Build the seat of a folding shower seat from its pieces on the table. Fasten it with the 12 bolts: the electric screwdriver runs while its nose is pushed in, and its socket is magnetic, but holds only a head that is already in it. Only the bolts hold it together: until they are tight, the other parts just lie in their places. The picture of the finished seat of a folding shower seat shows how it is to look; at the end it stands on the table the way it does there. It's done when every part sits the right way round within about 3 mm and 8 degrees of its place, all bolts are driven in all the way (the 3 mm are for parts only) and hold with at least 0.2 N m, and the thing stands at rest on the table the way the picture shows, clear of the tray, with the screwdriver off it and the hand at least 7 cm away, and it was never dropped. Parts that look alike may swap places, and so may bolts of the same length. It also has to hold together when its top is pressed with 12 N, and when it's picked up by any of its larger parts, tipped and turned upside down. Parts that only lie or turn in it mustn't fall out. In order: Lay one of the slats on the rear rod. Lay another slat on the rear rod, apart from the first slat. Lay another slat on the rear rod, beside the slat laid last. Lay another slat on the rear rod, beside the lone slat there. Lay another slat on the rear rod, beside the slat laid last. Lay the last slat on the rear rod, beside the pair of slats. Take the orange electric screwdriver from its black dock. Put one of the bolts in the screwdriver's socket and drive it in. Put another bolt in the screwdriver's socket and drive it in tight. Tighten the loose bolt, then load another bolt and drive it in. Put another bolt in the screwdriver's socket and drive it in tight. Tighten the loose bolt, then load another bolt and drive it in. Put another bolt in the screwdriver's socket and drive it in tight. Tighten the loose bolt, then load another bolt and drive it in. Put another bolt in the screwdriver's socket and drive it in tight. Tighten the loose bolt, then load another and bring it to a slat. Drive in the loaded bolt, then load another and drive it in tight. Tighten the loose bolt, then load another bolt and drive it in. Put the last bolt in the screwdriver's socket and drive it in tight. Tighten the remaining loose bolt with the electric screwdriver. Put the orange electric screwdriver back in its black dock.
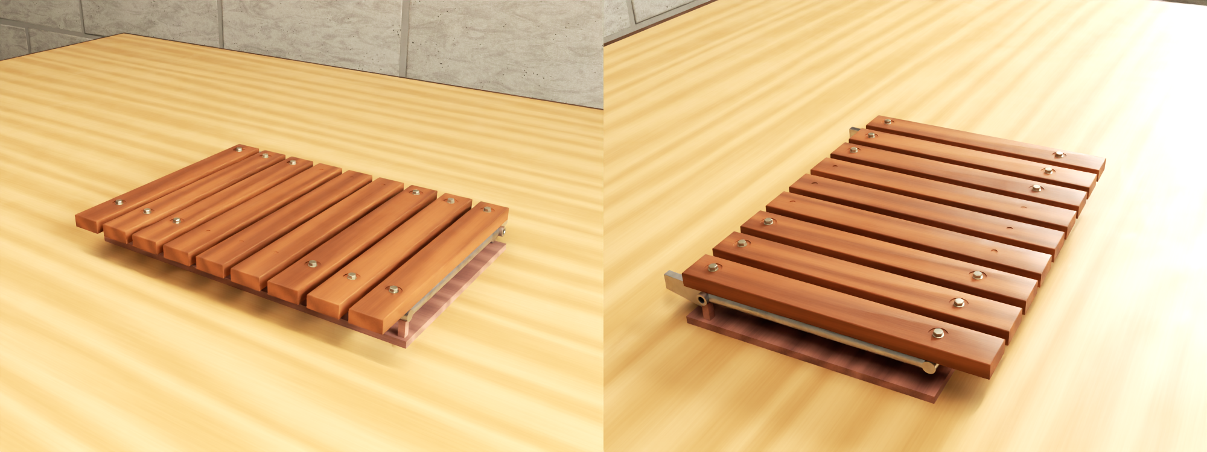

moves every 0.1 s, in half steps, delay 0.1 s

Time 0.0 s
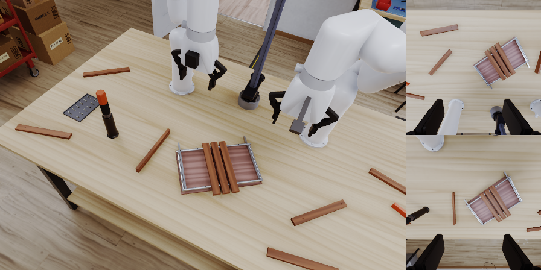C551 R506633411499600500590501456089e483581515 L571630367500600501410500543089e666589407

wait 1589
R498500500500502500500 L500500500500498500500
R484506497500514500500 L506506499500486500500
R464514496500530500494 L513512496500470500495
R440524492500548500500 L521520495500454500500
R427530490500560500490 L525524494500440500492
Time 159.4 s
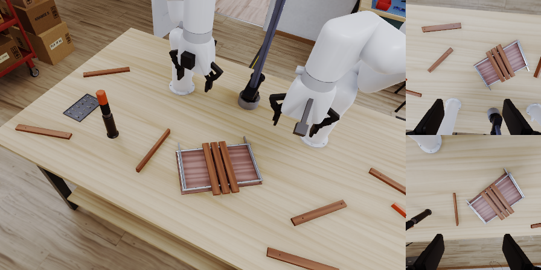C551 R503634411499600500585501447089e483581515 L572631367500600501406500533089e667589408

R414534490500568500500 L528530490500432500500
R414534492500568500496 L526530490500430500497e518500523
R412534492498570500500 L528530490500430500500
R414538492500570500496 L528528490500430500500
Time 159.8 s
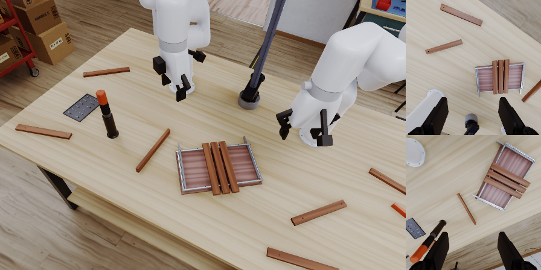C551 R484642409499600501546501411075e484581515 L578638365500600501402501480078e671589415

R414536490500570500500 L528530492500430500497
R415536488500568500497 L529530495500432500494
R413536488500568502500 L530528493500432500500e516502525
R415534488500570502496 L528528492500430502497
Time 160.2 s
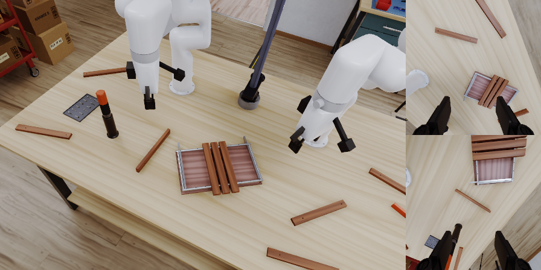C551 R466650406500600502496502400067e486580509 L584644364500600501425501434072e674588421

R417534488498570502500 L528530492500430500500
R413536488498570500497 L528528492500430500500
R413536486500570500500 L528530492500430500497
R417536486500568500496 L530530491500430500493e506500525
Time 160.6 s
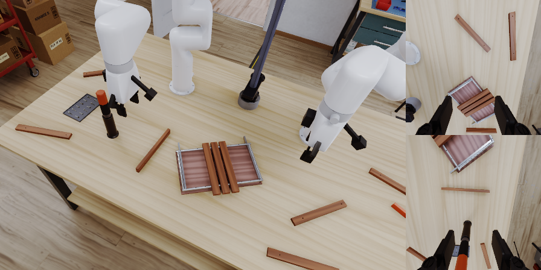C551 R450656404500600501453501412058e487580503 L589649362500600500461500408068e674588426

R416534490500568502500 L528530492500432500500
R411534500500570502497 L528530490500430500500
R416532504498570502500 L528528490500430500497
R421530513498568502496 L526528492500430500494
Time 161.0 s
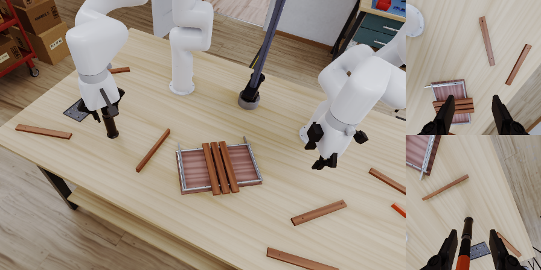C551 R430664402501600502412502452051e485582489 L596656360500600501518501402060e674587433

R418532521500570500500 L528530490498428500500e498498522
R421534526500570500500 L528530492498432500497
R421534526500568502500 L530530493500432500500
R418534529500570502497 L530530493500428500500
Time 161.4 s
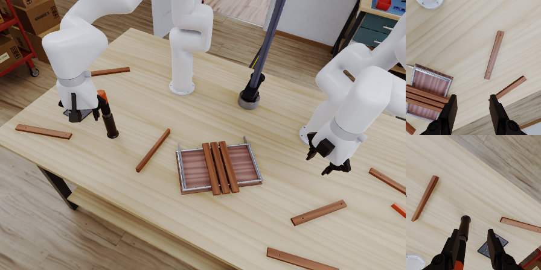C551 R413671406502600501400502501046e482584481 L602662359500600500564500423052e673587438

R418532529498570500500e485520455 L528530492500430500500
R418532529498570500500 L528528490500430500495
R420532529500568502500 L530530493500432500500
R418532531500568502500 L530530493498430500500
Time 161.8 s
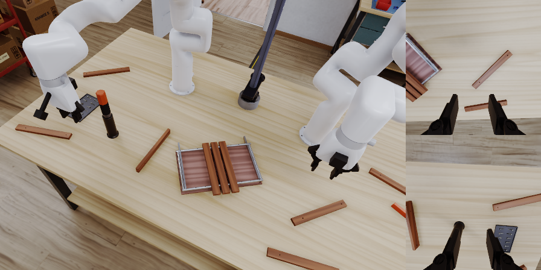C551 R398677411502600500411502545043e479588473 L607668357500600500591500459047e670586441

R416534531500570500500 L530530493498430500500e490498513
R414536532500570500500 L528530492500430500497
R417536527500568502500 L528528492500430500500
R417536527500570502500 L525530494500430500500
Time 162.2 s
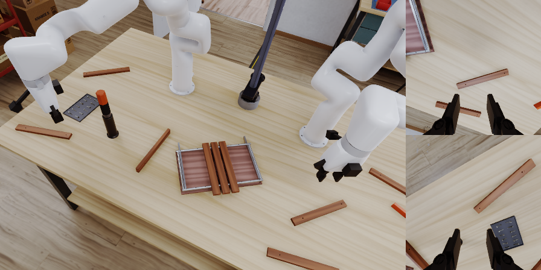C551 R378685418501600500449501586043e469598462 L614675356501600500599499516044e666584444

R416534529500572500500 L528530492498428500500
R420534527498568500500 L528530492500430500500
R429536525498560502500 L528530490500430500500
R442540519500550502500 L528530492500430500500
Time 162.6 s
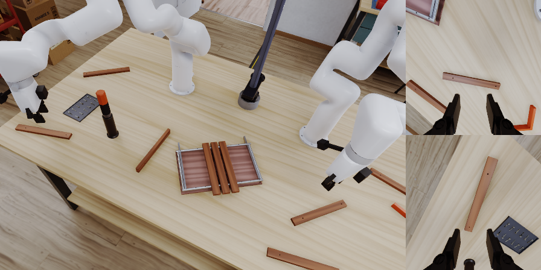C551 R361693423501600499498501600043e458609457 L620681354501600501578499563044e661583445

R466544509500530500500 L530530491498430500500e485496495
R487542504500512500500 L530528491498430500500
R498528500 L530528493500430500500
L526526490500430500500
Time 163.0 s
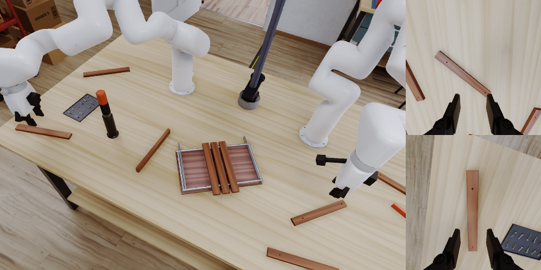C551 R355701425501600499517501598043e453615456 L626688353501600501536499593044e657582443

L526528490498432500500
L526532492498432500500
L524534492500438500500
L521538493500446500500
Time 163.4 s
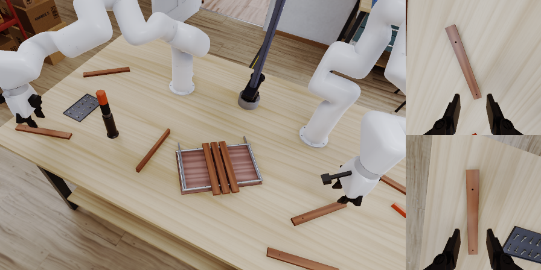C551 R355702425500600499517501599043e454615455 L631694350500600501486499599044e651580439

L513540496500466500500
L506538499
L500526500
L500510500498500500500
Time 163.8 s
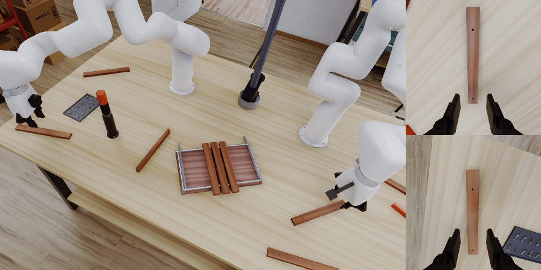C551 R355702425500600499517501599043e454615455 L634702350500600501466499594044e648580433

hold
hold
hold
hold
hold
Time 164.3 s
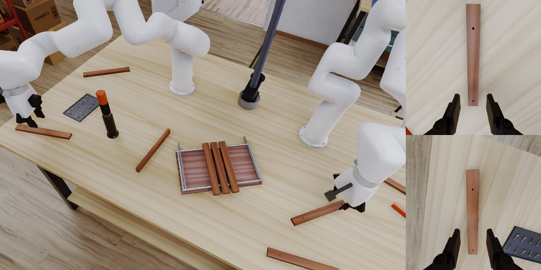C551 R355702425500600499517501599043e454615455 L634702350500600501466500594044e648580434

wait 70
R500502500 L500502500
R502516500 L500516500
R502534498 L500532500
R505546497500500500500e500520486 L502544500
R503546496 L502544498
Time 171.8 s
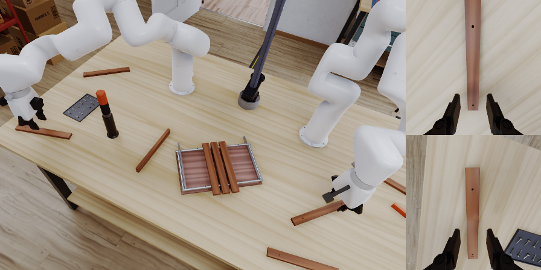C551 R355708425501600499517501599043e453617454 L634708349500600501466499594044e645580428

R500538498 L502540500
R500534502 L498532500
R500528500 L498526502
R498524500 L500524502
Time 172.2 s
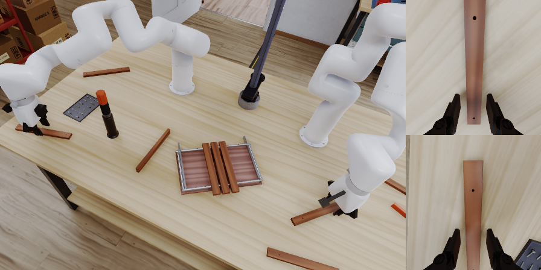C551 R356715424500600499517501599043e452620453 L634715350500600501466499594044e640581422

R498516502
L500504500
hold
R502500500500500500460 L500500502500500500460
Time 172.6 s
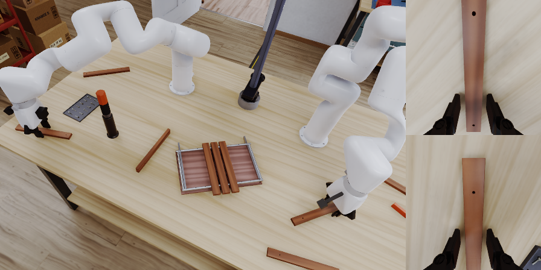C551 R355717424500600499517501599043e452621452 L634717350500600501466499594044e639581420

R500500500500500500460 L500500500500500500460
R500500500500500500460 L500500500500500500460
hold
R500500500500500500464 L500500500500500500465
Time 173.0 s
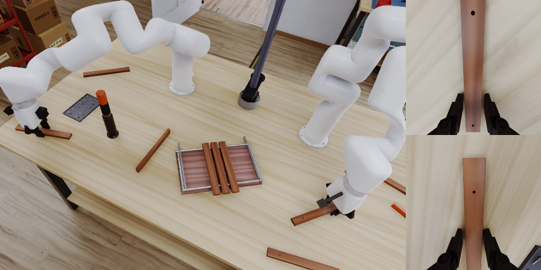C551 R355717424500600499517501599027e452621452 L634717350500600501466500594027e639581420

R500500500
hold
hold
hold
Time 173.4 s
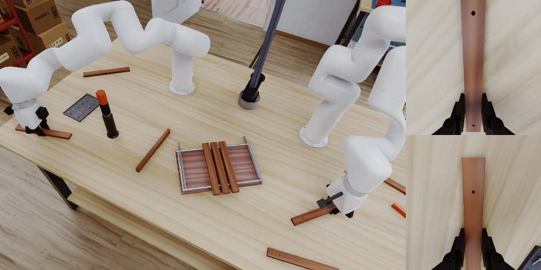C551 R355717424500600499517501599025e452621452 L634717350500600501466499594026e639581420

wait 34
R500498500
R500480500
R500458498
R501436496500498500500
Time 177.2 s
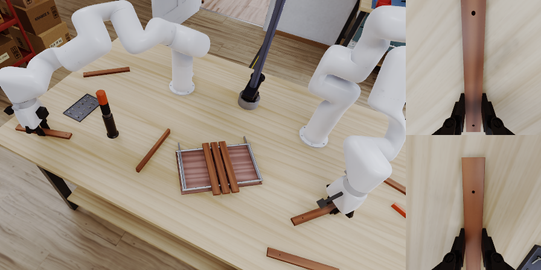C551 R356715424500600499517501599025e453619453 L634717350500600501466499594026e639581420

R507436497500496500500
R523444485500490500500
R542458468500484500500
R567476448502474498500
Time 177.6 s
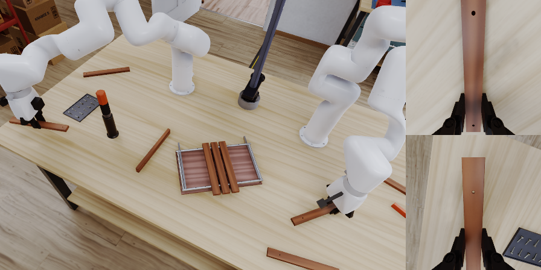C551 R357703423500600498514502599025e456614455 L634717350500600501466499594026e639581420

R576482442502468500500
R587488437500466498500e556472493
R590488436500464500500
R590486436500464500500
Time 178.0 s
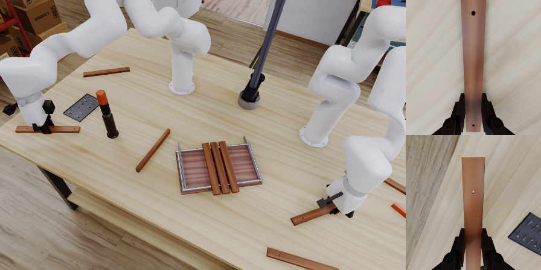C551 R375698410500600498489502599025e469606454 L634717350500600501466499594026e639581420

R589484438500466500500
R594486434502466498500
R596490431502464498500
R595490428500464500500
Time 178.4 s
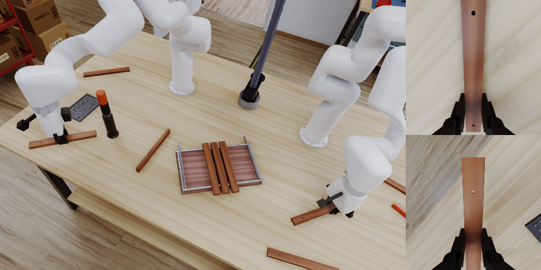C551 R395696397501600499464501593025e478601455 L634717350500600501466499594026e639581420

R588486433500466500500
R592484436500464500500e536492502
R592486444500464500500
R597490453500464500500
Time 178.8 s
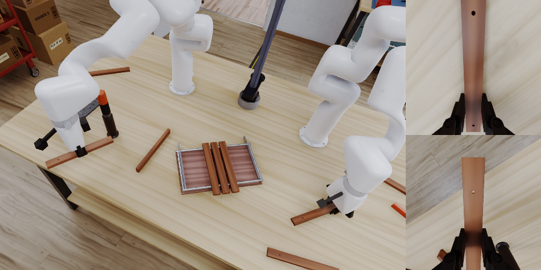C551 R414693384501600499441501581025e486598457 L634717350500600501466499594026e639581420

R599494464500464500500
R605502477500464500500
R607502487500466500500
R610504498500466500500
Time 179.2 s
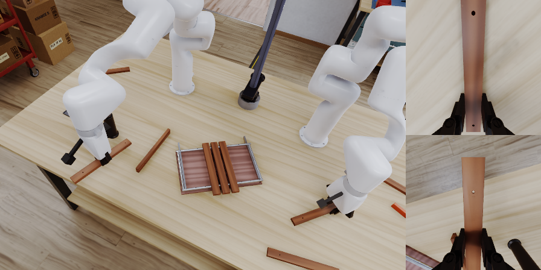C551 R436692377501600499422501562025e492594461 L634717350500600501466499594026e639581420

R617504503500464500500
R618504507502464500500
R614506509502464500500
R616508509500464498500
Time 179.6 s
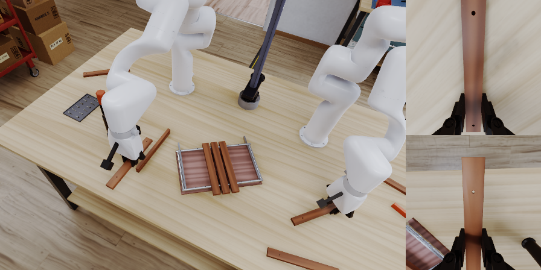C551 R460693378501600500409501541025e497589469 L634717350500600501466499594026e639581420

R616508509500464498500
R614506509500464500500e522490524
R612506510500466500500
R611508512500466500500
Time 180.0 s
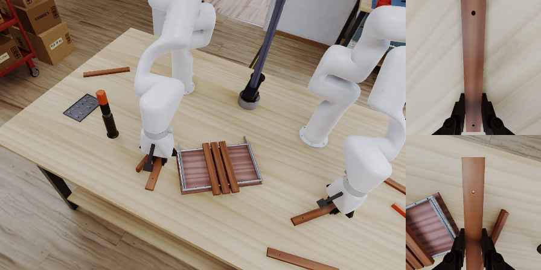C551 R484695381501600500401501515025e501587475 L634717350500600501466499594026e639581420

R610506510500466500500
R602508507500468500500
R590512507500472500500
R562522506500480500500
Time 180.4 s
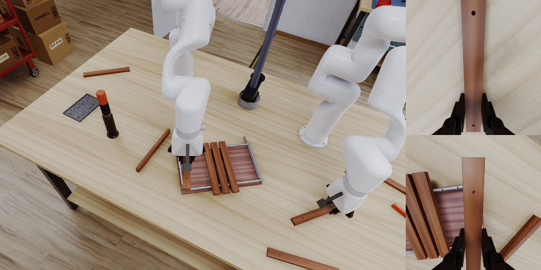C551 R506696383501600500400501491025e504586477 L634717350500600501466499594026e639581420

R532530501500490500500
R508536499
R504536499500498498500
R500524500
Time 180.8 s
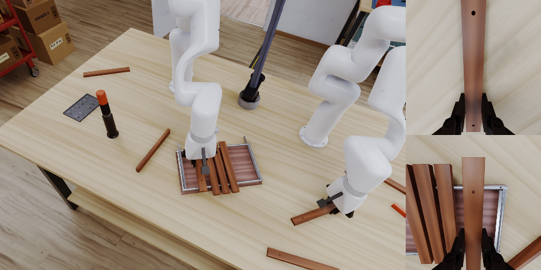C551 R513703383501600501401501484025e507588473 L634717350500600501466499594026e639581420

R498510500
hold
R500500500
hold
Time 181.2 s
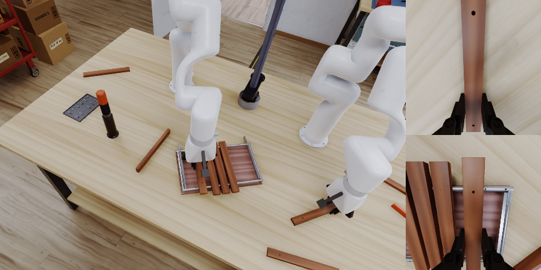C551 R513705383501600501401501483025e507589472 L634717350500600501466499594026e639581420

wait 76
R500502500
R500510498
R502516498
R502516498
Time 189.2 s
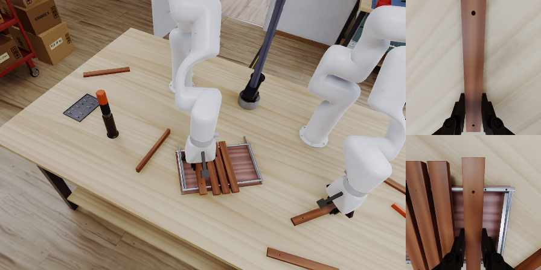C551 R513706383501600501401501483025e507589472 L634717350500600501466499594026e639581420

R502514498
R500516500
R502512500
R500506500
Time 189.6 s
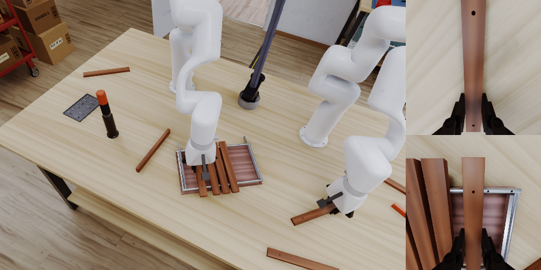C551 R513710383501600501401501483025e508590470 L634717350500600501466499594026e639581420

R500502500500500500514
R500502502500500500505
hold
hold
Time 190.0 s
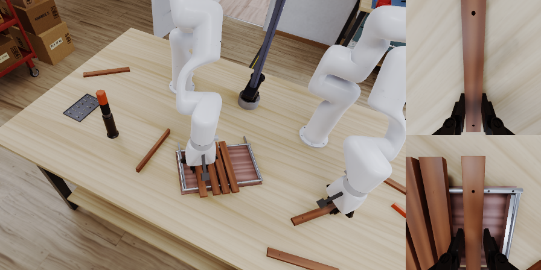C551 R513710383501600501401501483030e508591470 L634717350500600501466499594026e639581420

R500498498
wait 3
R500496500
R500486500
R500478500500498500500
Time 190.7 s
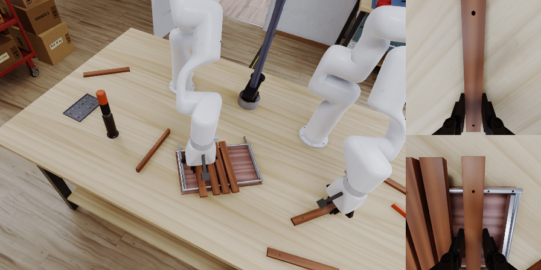C551 R513710383501600501401501483030e508590470 L634717350500600501466499594026e639581420

R500478498500494500500
R498488500500480500504
R492496499500454500500
R484500499500430500509
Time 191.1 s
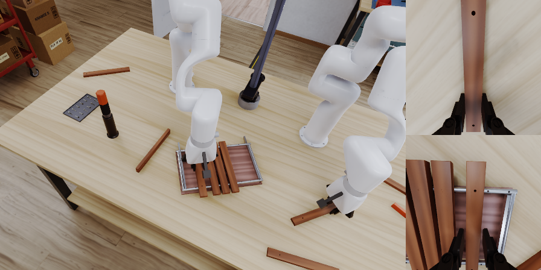C551 R513706383501600501404501473030e506589472 L634717350500600501466499594026e639581420

R482502497500420500500e492500497
R485502495500414500512
R486504498500412500500
R482502497500412500513
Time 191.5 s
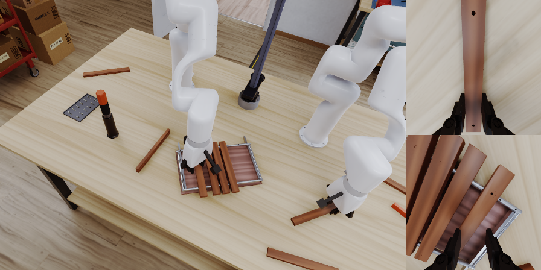C551 R509706382500600501436501423049e504589471 L634717350500600501466499594026e639581420

R484502497500414500500
R486502498500416500513
R486504500500422500500
R486510498500436500512
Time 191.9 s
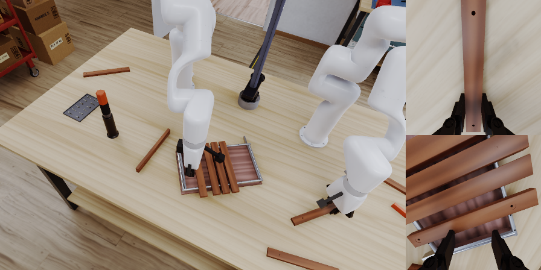C551 R506707382499600501492501400067e501589470 L634717350500600501466499594026e639581420

R492522499500462500500
R500526500500486500500
R506518501500496500500
R510508500
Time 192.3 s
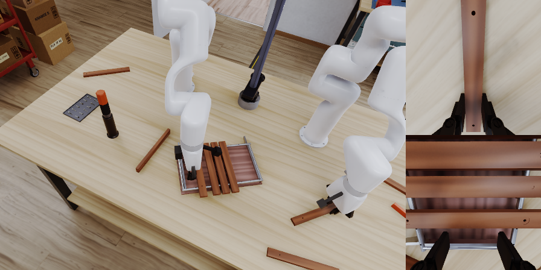C551 R505711381499600501517501401076e500590467 L634717350500600501466499594026e639581420

R514502502
R516500503
R512498502
R510498502
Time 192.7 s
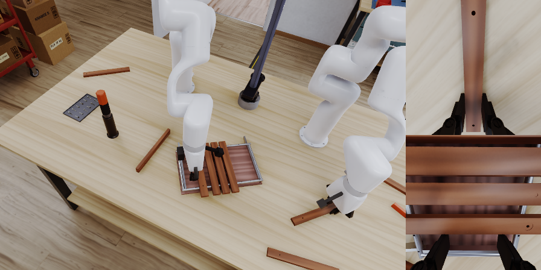C551 R507711382499600501517501401076e501590468 L634717350500600501466499594026e639581420

R506500501
R504500501
hold
R502500500
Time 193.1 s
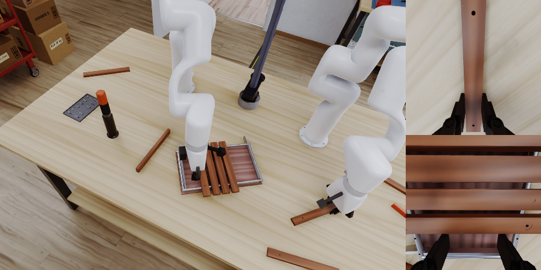C551 R509711382499600501517501401075e501590468 L634717350500600501466499594026e639581420

hold
hold
hold
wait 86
R496492499 L500486498
